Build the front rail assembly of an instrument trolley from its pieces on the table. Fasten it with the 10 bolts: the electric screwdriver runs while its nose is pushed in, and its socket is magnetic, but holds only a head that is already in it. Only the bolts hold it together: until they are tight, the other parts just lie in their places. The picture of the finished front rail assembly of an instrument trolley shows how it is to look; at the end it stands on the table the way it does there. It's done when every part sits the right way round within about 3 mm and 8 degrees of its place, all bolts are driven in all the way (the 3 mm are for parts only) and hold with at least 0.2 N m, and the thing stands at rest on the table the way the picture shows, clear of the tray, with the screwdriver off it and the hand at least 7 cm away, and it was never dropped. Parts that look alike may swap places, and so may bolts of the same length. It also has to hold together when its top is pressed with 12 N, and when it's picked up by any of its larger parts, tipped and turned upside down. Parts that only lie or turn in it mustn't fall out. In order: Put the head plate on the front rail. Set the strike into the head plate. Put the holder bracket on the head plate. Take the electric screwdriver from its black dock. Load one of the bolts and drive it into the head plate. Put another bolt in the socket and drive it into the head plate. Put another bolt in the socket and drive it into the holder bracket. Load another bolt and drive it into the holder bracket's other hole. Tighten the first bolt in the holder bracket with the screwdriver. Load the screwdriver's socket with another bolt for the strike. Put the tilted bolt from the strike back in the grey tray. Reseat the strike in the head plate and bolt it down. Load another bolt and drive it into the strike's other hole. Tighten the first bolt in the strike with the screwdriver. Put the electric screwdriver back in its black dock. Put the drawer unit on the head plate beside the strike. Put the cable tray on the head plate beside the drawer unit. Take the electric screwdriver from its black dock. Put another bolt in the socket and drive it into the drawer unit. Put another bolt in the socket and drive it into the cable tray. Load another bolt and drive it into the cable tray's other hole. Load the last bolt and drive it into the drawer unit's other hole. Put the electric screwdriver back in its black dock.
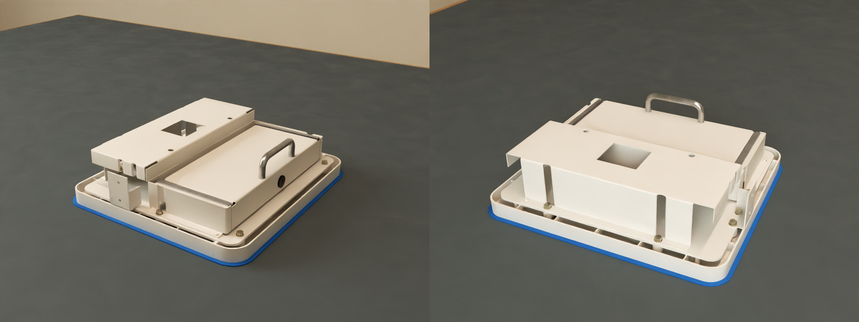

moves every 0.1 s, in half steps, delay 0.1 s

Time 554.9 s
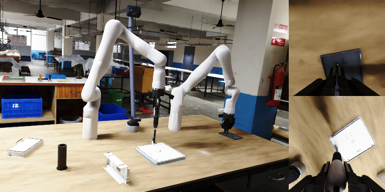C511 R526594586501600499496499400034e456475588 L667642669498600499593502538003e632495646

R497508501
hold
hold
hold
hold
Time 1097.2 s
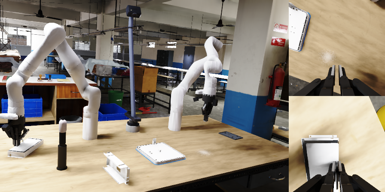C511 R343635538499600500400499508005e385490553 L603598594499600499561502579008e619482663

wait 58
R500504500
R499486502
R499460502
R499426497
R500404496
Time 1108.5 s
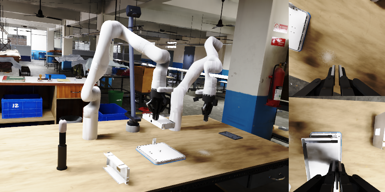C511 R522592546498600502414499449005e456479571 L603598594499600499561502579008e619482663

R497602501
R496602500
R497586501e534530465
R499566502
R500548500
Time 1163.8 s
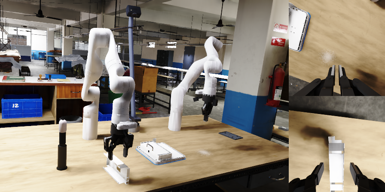C511 R480622489499600499418499443064e446492540 L603598594499600499561501579008e619482663

R500524500
R500518500
R498510499500500500460
R500504500500500500460
R500500500498500499460
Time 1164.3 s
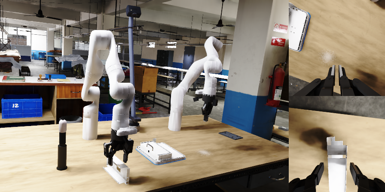C511 R480628489499600499418499443064e448495538 L603598594499600499561501579008e619482663

R500498500
R500498500500500500460
R500500500500500500490
R500498500500500500490
R501498498500500500490
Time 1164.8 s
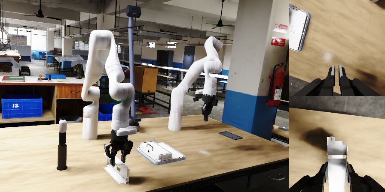C511 R480628489500600499418499443040e447494538 L603598594499600499561501579008e619482663

hold
R500500500
hold
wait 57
R500498500 L500500500500500500505
R500482500 L481498489497498501500
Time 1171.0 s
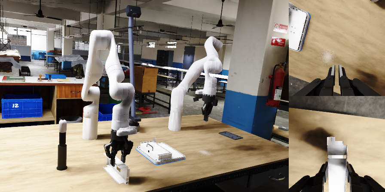C511 R480628489499600499418499443040e447495538 L603598594499600499561501579008e619482663

R500458500 L457496475492494503512
R509438504505496498500 L431494463489492504500
R520436518515490496500 L421494456488492503507
R537452533526484492500 L414492452487492505500
R553472547536476486500 L414490452486490507508
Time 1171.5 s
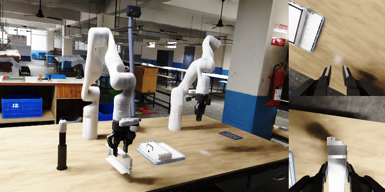C511 R483615492502600505420505440040e445491541 L588597585497600490556509582030e615481658

R557486556544472483500 L412492452486490507500
R562486556543472479500 L410492451484490506508
R564486557543472474500 L412492452486490507500
R562488556544474472500 L413492454486492507508
R560486555542474471500 L414492452486492507500
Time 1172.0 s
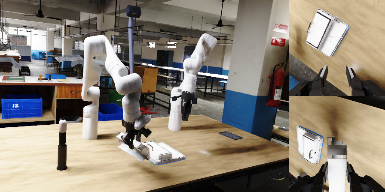C511 R499610506513590542442541430040e443502528 L565595573493597478547522585052e605479650

R561484558541476471500 L412492452485490508507
R563482559541478469500 L415492451485490508500
R561482558541480466500 L414492452485492508507
R557484552536482466500 L414490452485492508500
R550486544532486471500 L414490452485490508508
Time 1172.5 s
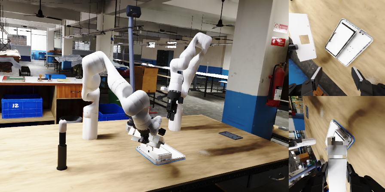C511 R513606519522567571470574440040e446522514 L544594561490594467539534585071e594479641

R533492529522492482500 L414492452485490508500
R514498513511498492500 L414492452485492508505
L420494453486492507500
L427498454488492507500
L447514462491496505500
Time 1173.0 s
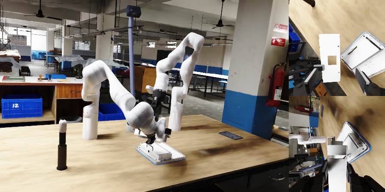C511 R521604525526551582485586451040e448532509 L519591548486588454528548583086e580480632

L476530471
L495526482
L502512492
hold
hold
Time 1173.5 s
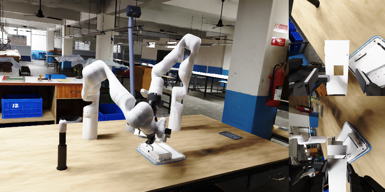C511 R521604525526551582485586451040e448532509 L514596542485586451526551582086e574483626

hold
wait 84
L499502497
L496510494
L496518489499500502500
L495524487
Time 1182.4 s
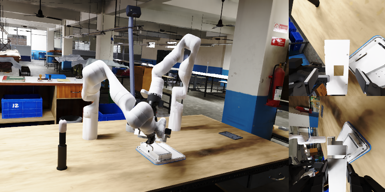C511 R521604525526551582485586451040e448532509 L514597542485586451526551582085e573484625

L496524485
L495522487
L496522489
L496520489498500499500
L498514490
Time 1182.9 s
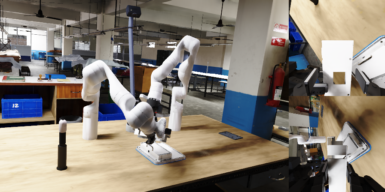C511 R521604525526551582485586451040e448532509 L512603538485586451526551582086e571487620

L498510495
L499506497500500500460
L498502499500500500460
L500500500499500502460
L500500500500500500460
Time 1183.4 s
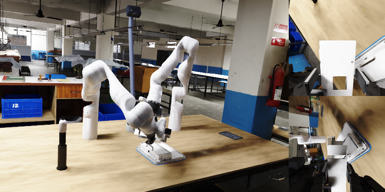C511 R521604525526551582485586451040e448532509 L512606537485586450526552582079e569488618

L501500498500500500490
L501500498500500500490
L501500498499500502490
hold
hold
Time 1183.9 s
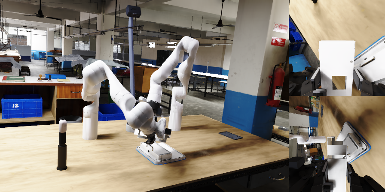C511 R521604525526552582485586451040e448532509 L512606537485586451526552582072e569488619

hold
L500500500500500500500
hold
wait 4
Le491498505
hold
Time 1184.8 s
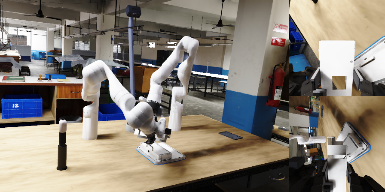C511 R521604525526551582485586451040e448532509 L512605537485585450525552582071e569488619

hold
hold
hold
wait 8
R500500500500500500524
hold
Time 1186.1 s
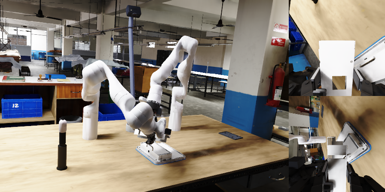C511 R521604525526551582485586451040e448533509 L512605537485585450525552581071e568487620

hold
hold
R499500497 L498498499
R496494489
R494488480
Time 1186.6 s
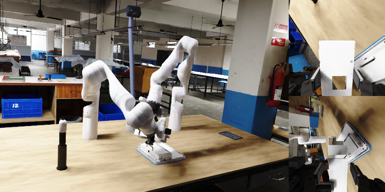C511 R521604525526551582485586451064e448533509 L512606537485586451525552582071e568488619

R491484472
R491484472
R492484474
R493486477
R494490484
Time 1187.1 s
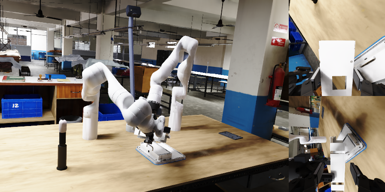C511 R519600519526551582485586451064e448535508 L512606537485586450525552582071e568488619

R496494489
hold
hold
hold
hold
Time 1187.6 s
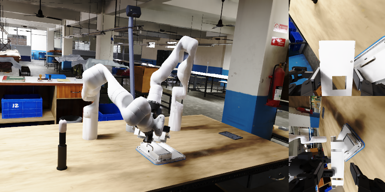C511 R518598516526551582485586451064e448536508 L512606537485585450525552582071e568488619

Re507496503
hold
hold
hold
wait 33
R494496493498500499500 L505500504503492504500
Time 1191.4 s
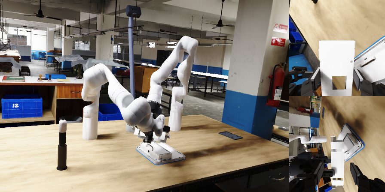C511 R518598516526551582485586451064e449536508 L512606537485585450525552582071e568488619

R484486477496498500500 L515504510508478511500
R462478469489496499505 L524506514513466515500
R433482477481494498500 L527508517516458517500
R411486486473492496500 L525508518517456519500
R405486490469490494500 L527508517518454518500
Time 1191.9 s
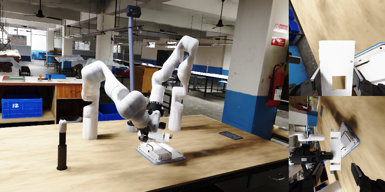C511 R510595511524557578488582444069e445531509 L516607540487588455501546589071e569487620

R405484490469488496500 L529510518518454518500
R403484489468488498500 L526508519516454517500
R403484489468488498504 L529508518515454514500
R402484487470488499500 L527508517516454512500
R404482488469486501500 L526508519516452512500
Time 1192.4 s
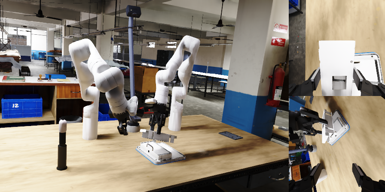C511 R484592509520577561497563422073e427507522 L524610545490593464456528585071e571486621

R403482489469486501500 L526508519516452512500
R403482489471486501504 L526508519515454511500
R401486488470486503500 L529508518515452510500
R405484490470484503503 L526508519515452510500
R404482488470484503500 L526508519514452507500
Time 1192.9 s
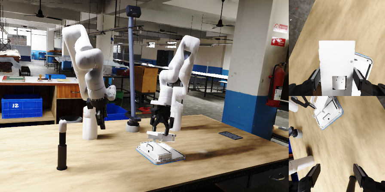C511 R460588506514590542507542409077e414490540 L530612550493596473423512563071e571486622

R404482488471484504500 L526508519514452507500
R403484489471484506500 L526508519514450507500
R403486489472484507504 L527508517513450504500
R403484489472484507500 L527508517514452502500
R409484490474484508500 L526508519514452502500
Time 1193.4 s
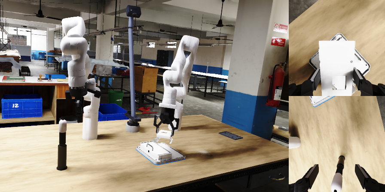C511 R432584503505599515522514403084e407479561 L538615556496599485401499517071e570486622

R423486490477486507500 L528508520513450502500
R446492492485492504500 L528510520513450502500
R474496499492496503500 L527508517513450502500
R496498500 L525512517512454499500
L522524515510460498500
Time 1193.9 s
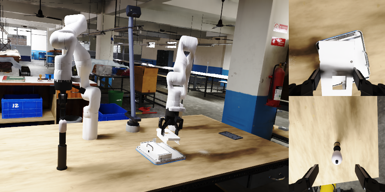C511 R414581501501600499531499405084e406474575 L544617561499600495403498475071e568486621

R500502500 L516534512507470499500
L510538507
L501536503
L499536502501500498500
L500528500
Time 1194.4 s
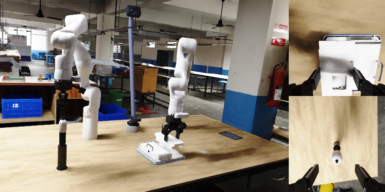C511 R414581501500600498532499405084e406474575 L548626564500600501413501450071e566490616

L500514500500500500500
hold
hold
hold
hold
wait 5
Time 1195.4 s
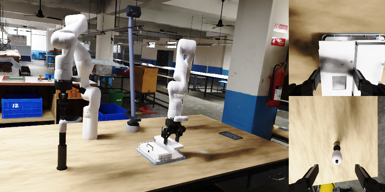C511 R414581501500600499532499405084e406474575 L548629564501600501414501450071e565491614

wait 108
L498500499
L492504494498498499500
L487508490
L492508494498500499500
L499506497
hold
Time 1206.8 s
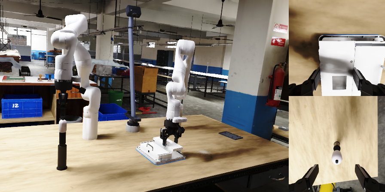C511 R414581501500600499532499405084e406474575 L547631562501600500414501449071e563492613

L500502500
L500502500
L500506500
L500506500
L500506500
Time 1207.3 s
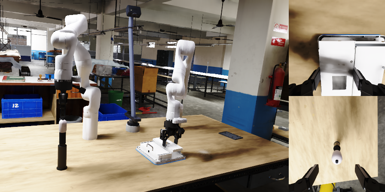C511 R414581501500600499532499405084e406474575 L547632562501600500414501449071e563493613

L500504500
L500506500
L500506500
hold
L500506500
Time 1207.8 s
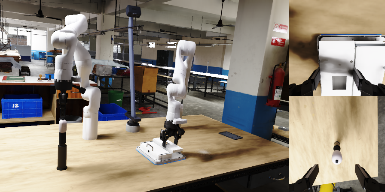C511 R414581501500600499532499405084e406474575 L547633562500600501414500450071e564494612

hold
hold
hold
Le481500502
hold
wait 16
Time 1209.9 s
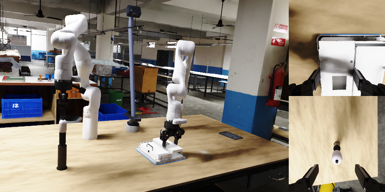C511 R414581501500600499532499405084e406474575 L547633562500600501414500450071e562493612

hold
hold
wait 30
L501502498498498499514
hold
hold
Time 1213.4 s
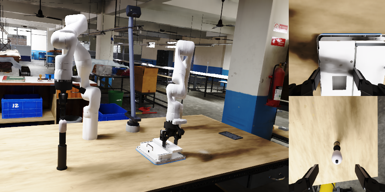C511 R414581501500600499532499405084e406474575 L546633562500600500414501449071e562494612

L501498498
L500490500
L500484500
L500484500
L500490500
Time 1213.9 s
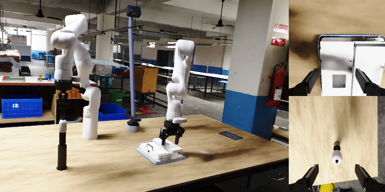C511 R414581501500600499532499405084e406474575 L547631562501600500414501449086e562493613

hold
hold
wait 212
L500494500
L500474500
L506456505500504500497
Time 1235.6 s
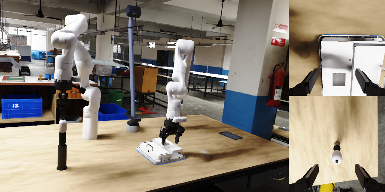C511 R414581501500600499532499405084e406474575 L547630562501600500414501449086e562492614

L527458522500516500500
L549474541501526498492
L560488551500532500500
L560498555500536500497
L566504556501536498500
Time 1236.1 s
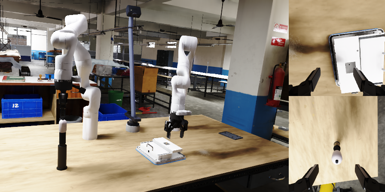C511 R414581501500600499532499405084e406474575 L554622568501600499408501461078e569485623

L563504554500534500495
L564502552500534500500
L561502553502532501496
L560500551501532498500
L560502551501532498496
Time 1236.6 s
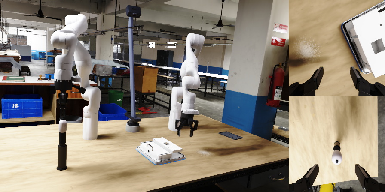C511 R414581501500600499532499405084e406474575 L571623582501600499400501494066e581480632

L556502549500532500500
L556502549500530500496
L555502546500528500500
L554502545502528501496
L554502545503528499500
